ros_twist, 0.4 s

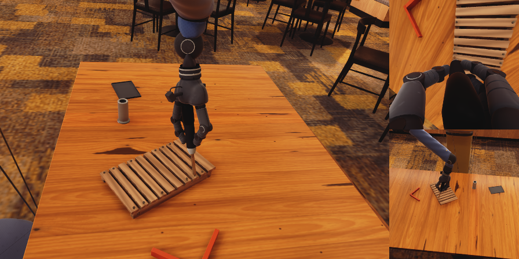R 769 -112 158, 9 -26 -96, -49 83 -27, 15, tips 0 -18 174, 15 24 178, -15 14 176. Base. Camera 592 -812 708, 20 79 -58, 98 -18 10

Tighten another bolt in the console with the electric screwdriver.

twist: {linear: {x: 0.008, y: -0.013, z: -0.001}, angular: {x: 0.00, y: 0.00, z: 0.00}}
gripper: {position: 0.000}
thumb: {thumb_x: 0.000, thumb_y: 0.000, thumb_z: 0.000}
index: {index_x: 0.000, index_y: 0.000, index_z: 0.000}
middle: {middle_x: 0.000, middle_y: 0.000, middle_z: 0.000}
cmd_vel: {linear: {x: 0.000, y: 0.000}, angular: {z: 0.000}}
